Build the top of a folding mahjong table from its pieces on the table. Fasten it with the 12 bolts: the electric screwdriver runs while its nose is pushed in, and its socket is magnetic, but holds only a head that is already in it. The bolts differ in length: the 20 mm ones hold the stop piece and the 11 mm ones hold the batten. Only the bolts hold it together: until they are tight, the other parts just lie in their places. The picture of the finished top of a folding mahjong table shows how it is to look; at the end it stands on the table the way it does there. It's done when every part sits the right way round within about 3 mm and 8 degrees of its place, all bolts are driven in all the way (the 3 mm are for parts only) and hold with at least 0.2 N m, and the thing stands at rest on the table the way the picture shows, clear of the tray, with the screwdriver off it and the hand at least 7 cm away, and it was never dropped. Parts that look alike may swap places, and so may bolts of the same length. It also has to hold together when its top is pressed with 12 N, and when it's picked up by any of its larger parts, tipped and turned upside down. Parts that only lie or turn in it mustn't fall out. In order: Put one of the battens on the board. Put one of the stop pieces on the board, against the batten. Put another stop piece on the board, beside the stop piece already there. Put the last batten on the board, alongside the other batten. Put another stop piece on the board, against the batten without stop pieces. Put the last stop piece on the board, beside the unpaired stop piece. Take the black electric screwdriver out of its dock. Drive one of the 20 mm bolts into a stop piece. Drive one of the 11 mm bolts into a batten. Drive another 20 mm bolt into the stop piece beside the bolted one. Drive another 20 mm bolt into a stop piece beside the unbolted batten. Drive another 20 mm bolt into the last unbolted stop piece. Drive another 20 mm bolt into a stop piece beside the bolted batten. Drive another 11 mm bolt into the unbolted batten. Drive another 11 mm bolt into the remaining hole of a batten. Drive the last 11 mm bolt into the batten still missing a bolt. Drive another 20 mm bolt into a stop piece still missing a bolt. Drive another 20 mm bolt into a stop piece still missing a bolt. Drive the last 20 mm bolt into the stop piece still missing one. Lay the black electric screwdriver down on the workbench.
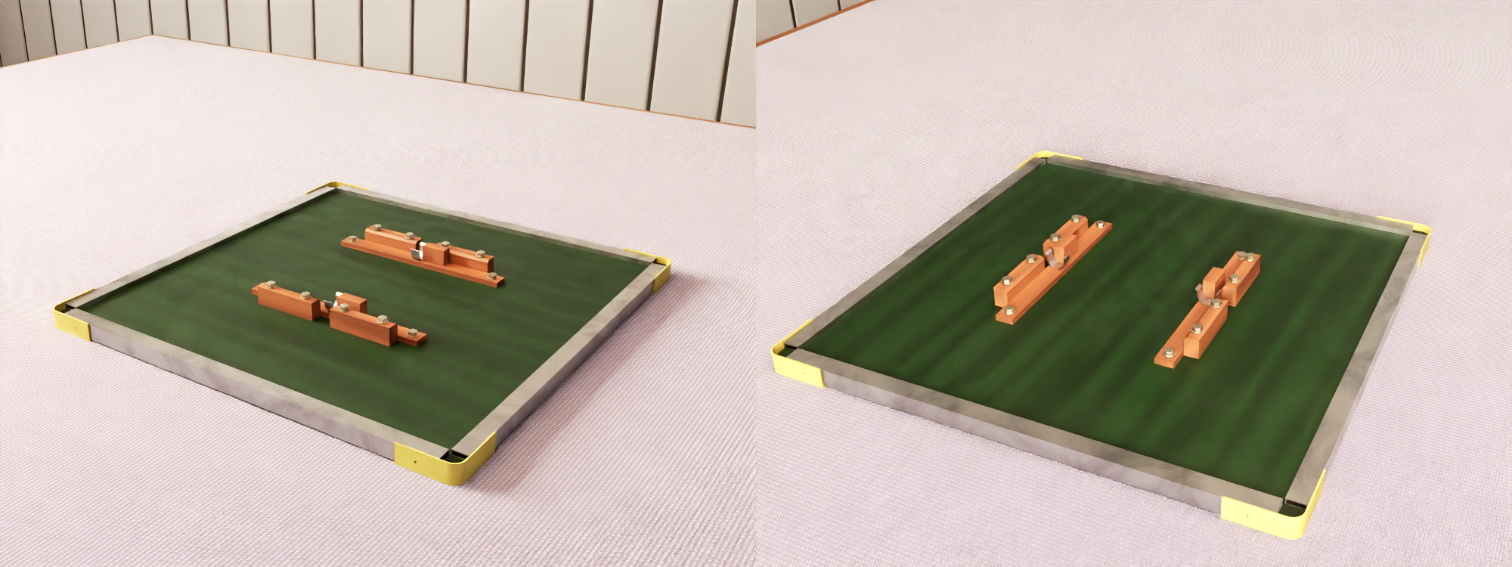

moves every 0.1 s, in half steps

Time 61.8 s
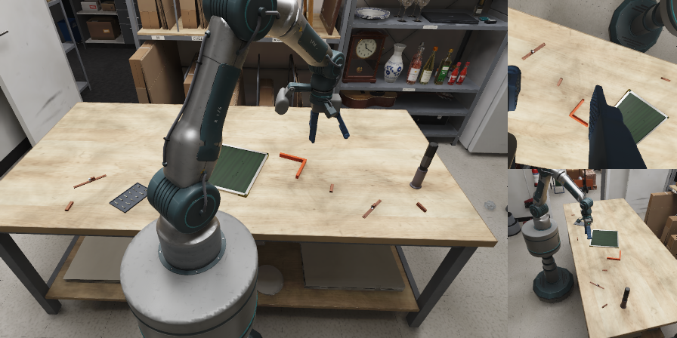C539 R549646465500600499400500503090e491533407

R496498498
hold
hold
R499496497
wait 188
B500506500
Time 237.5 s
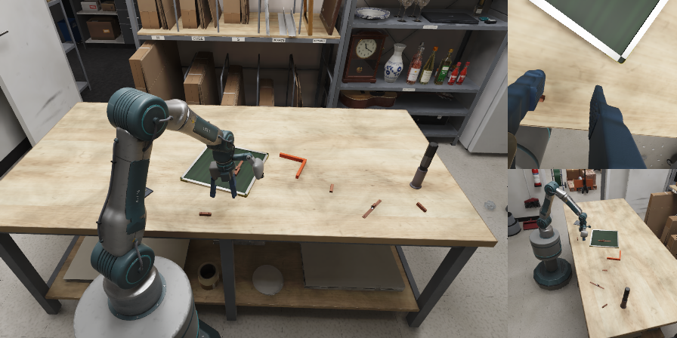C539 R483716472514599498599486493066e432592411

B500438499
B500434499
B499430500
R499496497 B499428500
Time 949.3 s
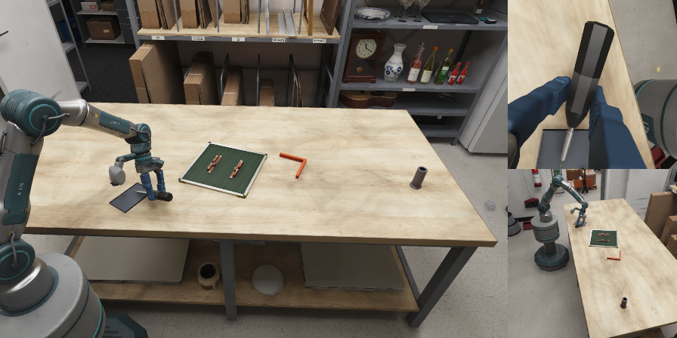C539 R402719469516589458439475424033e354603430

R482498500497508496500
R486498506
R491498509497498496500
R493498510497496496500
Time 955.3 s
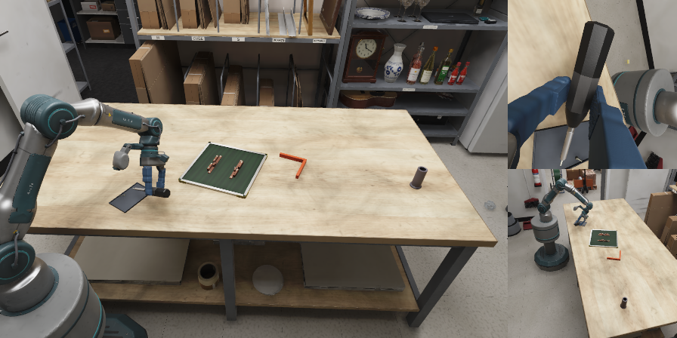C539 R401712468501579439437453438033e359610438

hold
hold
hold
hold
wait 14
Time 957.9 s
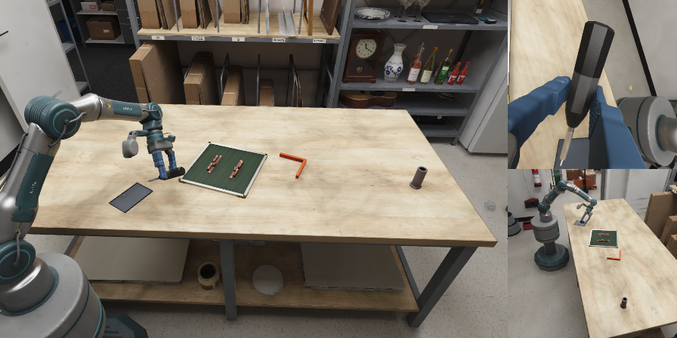C539 R417700480529572437442461429033e358613442

R576462554493474470500
R584466559493474470500
R590468562495476470500
R592468563496476469500
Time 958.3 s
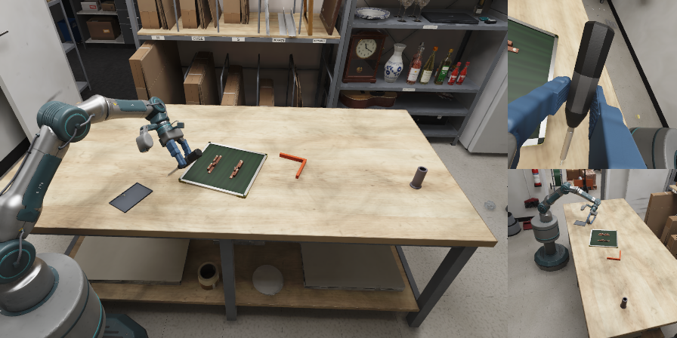C539 R435693493553561441447469421033e360621449

R593466559496478469500
R593468559498478470500
R593470559498478470500
R590470557499478468500
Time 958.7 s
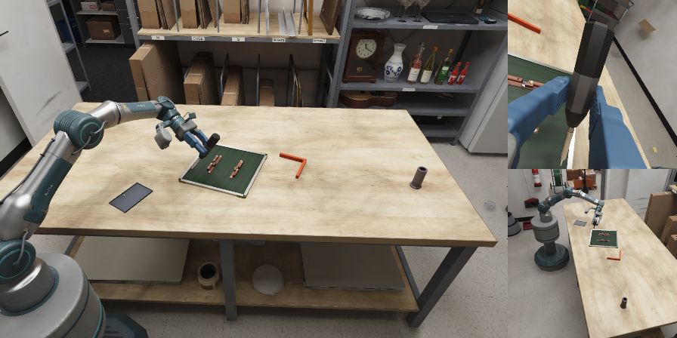C539 R455688505573546449454478414033e364631456

R586472555499478468500
R584474554499478466500
R580476550499478466500
R573480546500478464500
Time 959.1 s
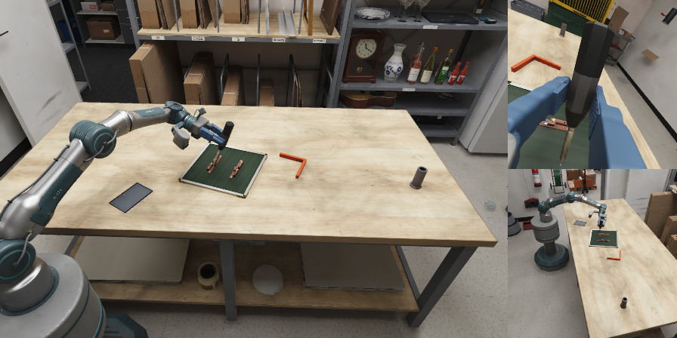C539 R472683517588527460463487408033e369644460

R561480538500478464500
R549484532502480465500
R538486526503482468500
R529492522504484471500
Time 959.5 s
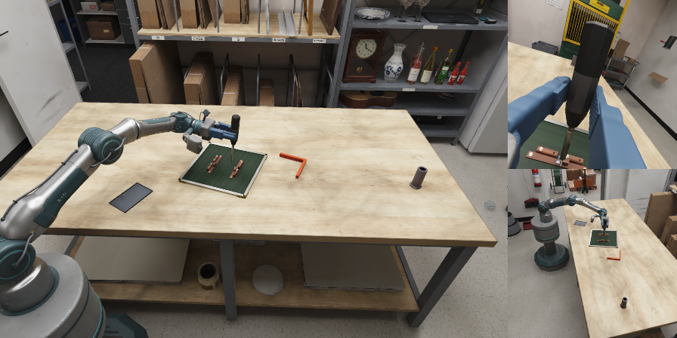C539 R482681524596506473473496404033e373651462

R524500515503488477500
R522506509503492486500
R517512506502496492500
R508514502
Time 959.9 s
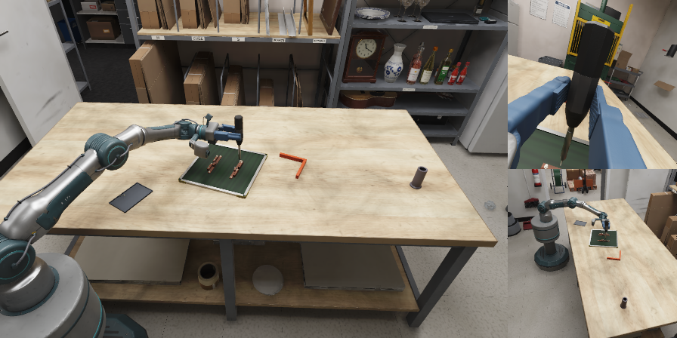C539 R487684526597497477477499403033e376657462

R501510498
hold
hold
R497496496
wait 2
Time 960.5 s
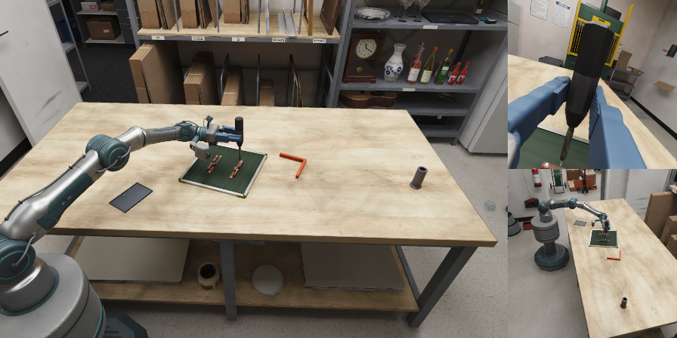C539 R487685526597497477477499403033e376659463

hold
hold
hold
hold
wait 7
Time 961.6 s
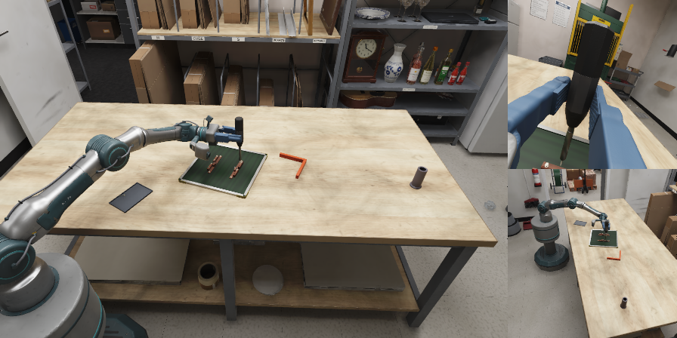C539 R487685526597497477477499403033e376659463

hold
hold
hold
hold
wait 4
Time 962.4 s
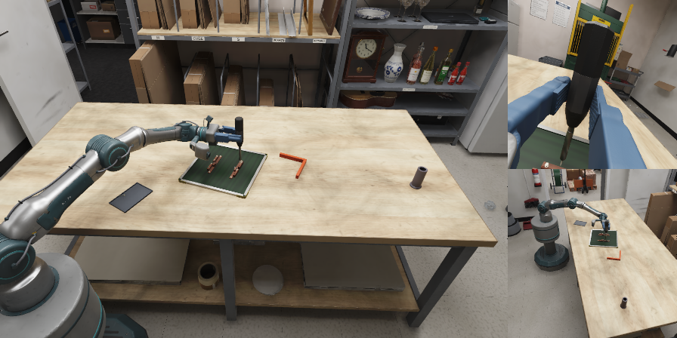C539 R487685526597497477477499403033e376659463

hold
hold
hold
hold
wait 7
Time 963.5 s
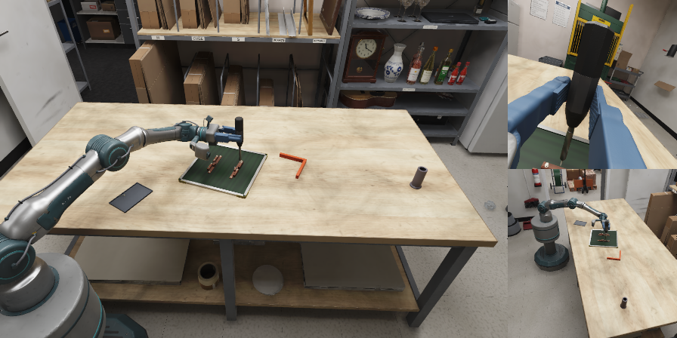C539 R487685526597497477477499403033e376659463

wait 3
R496496495
R495500493
R493502492
R495500493
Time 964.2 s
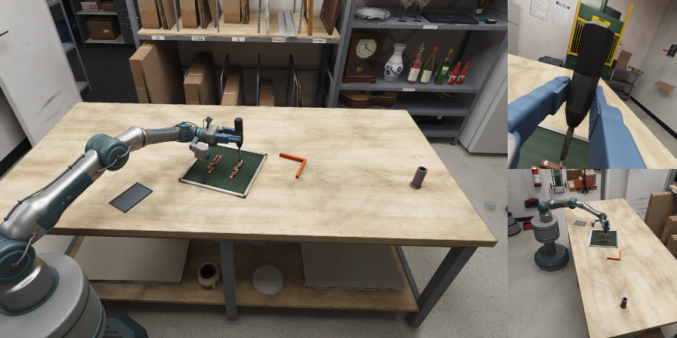C539 R486686525597497478477499403033e376658463

R496498495
hold
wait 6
R497496496
R497500496
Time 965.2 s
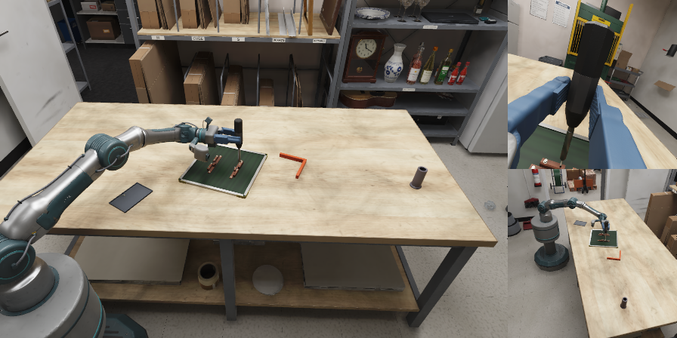C539 R486687525597497477477499403033e376658463

R497502496
R496504498
hold
hold
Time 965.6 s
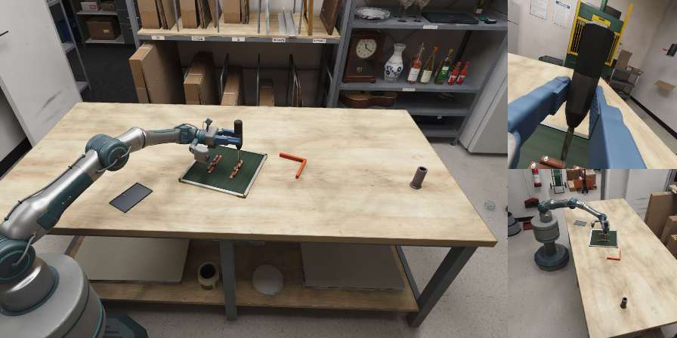C539 R486688525597497477477499403033e376659463

R497496496
hold
hold
hold
R497496496
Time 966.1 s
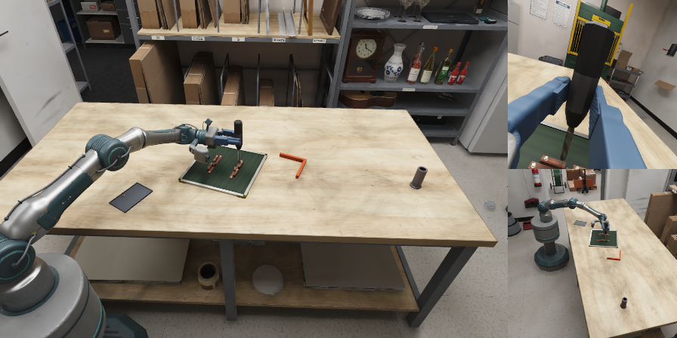C539 R486688525597497477477499403033e376658463

R499500497
R499504497
R499504497
R496502498
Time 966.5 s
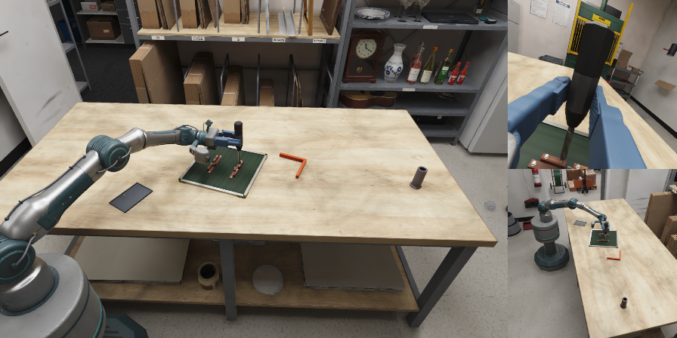C539 R486690525597497477477499403033e376659463

R496502498
R496502498
R496502498
R497502496
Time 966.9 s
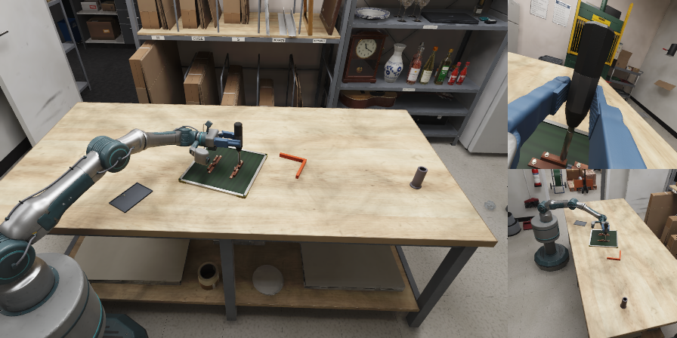C539 R486691525597496477477499403033e376660463

R497506496
R499508497
R499508497
hold
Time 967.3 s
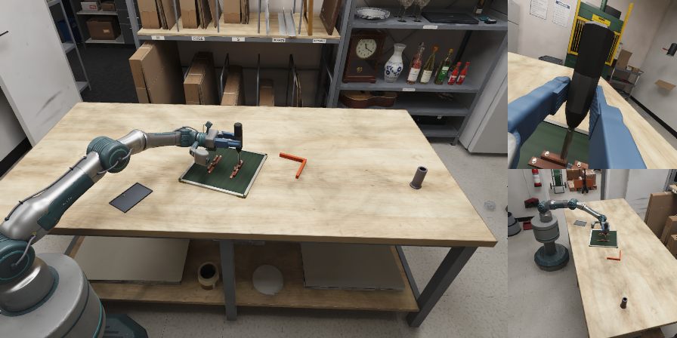C539 R486691525597496477477500403033e376661463

R499506497
R499506497
hold
R499506497
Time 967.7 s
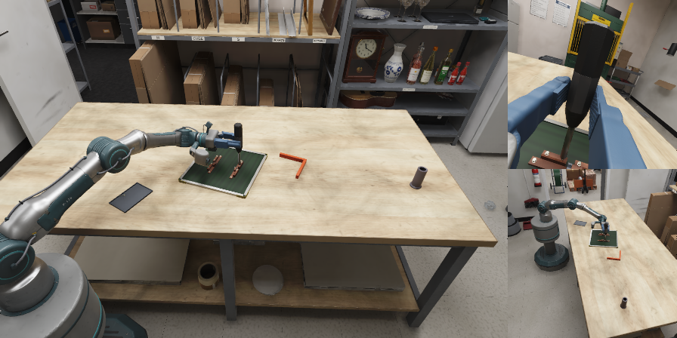C539 R486692525597496477477500403033e376661463

hold
hold
hold
hold
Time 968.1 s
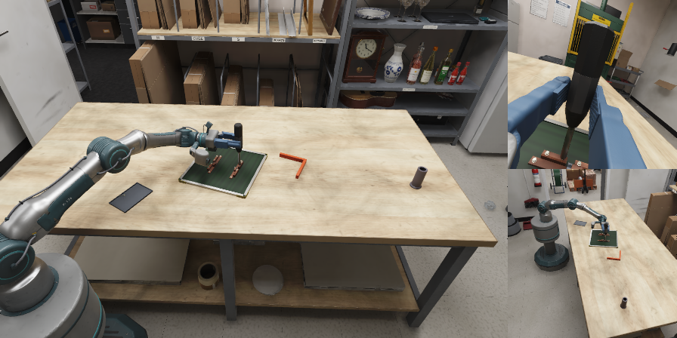C539 R486692525597496477477500403033e376661463

hold
hold
hold
hold
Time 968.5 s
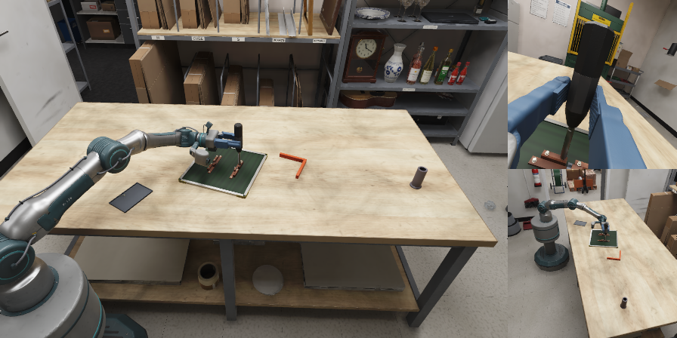C539 R486692525597496477477500403033e376661463

hold
R497504496
hold
hold
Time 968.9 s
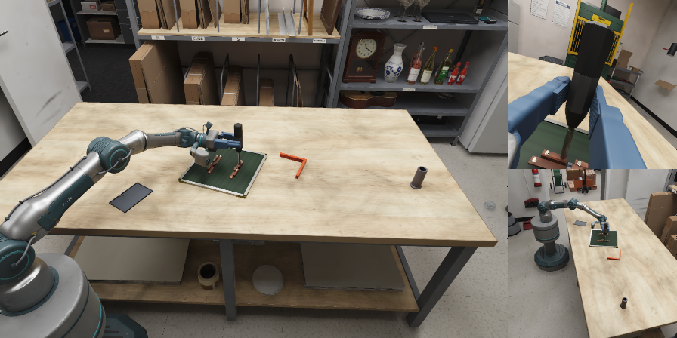C539 R486692525597496478478500403033e376661463

hold
R499508497
R497512496
hold
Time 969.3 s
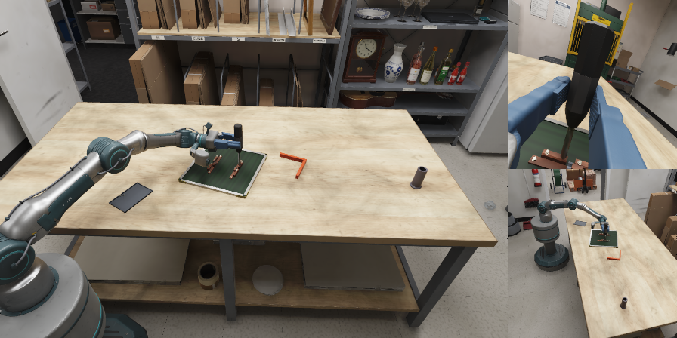C539 R486693525597496478478500403033e376662463

hold
hold
hold
R497508496
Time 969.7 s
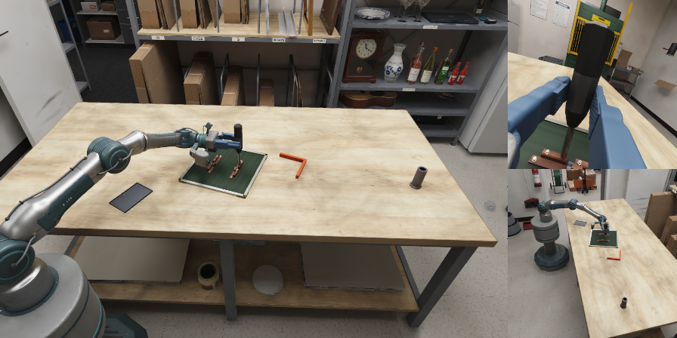C539 R486693525597496477477500403033e376662463

hold
R499510497
hold
hold
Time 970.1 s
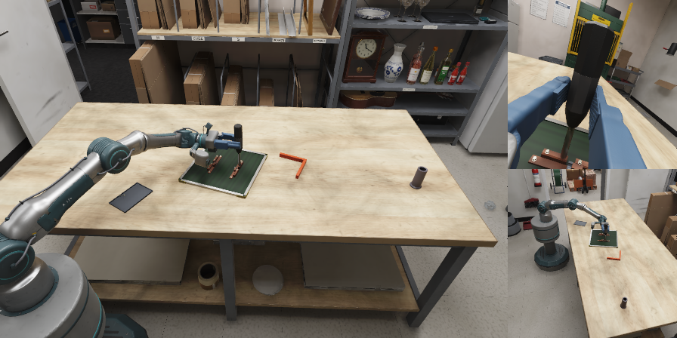C539 R486693525597496477477500403033e376662463

R497510496
hold
R496510498
hold
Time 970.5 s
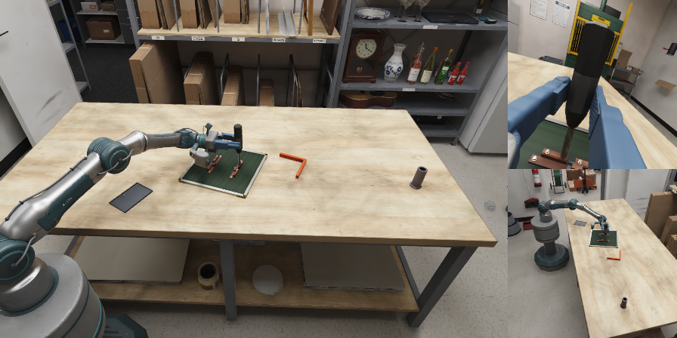C539 R486693525597496477477500403033e376662463

hold
hold
R499510497
hold
